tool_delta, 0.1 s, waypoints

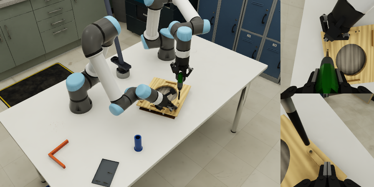R 171 1121 1177, 67 69 26, 36 0 -93, 0. L 205 936 1231, 0 100 -2, -85 1 52, 30. Camera 1202, -2 65 76, 100 3 0

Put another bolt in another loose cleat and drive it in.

R498500503499499501500 L500500499500499499488
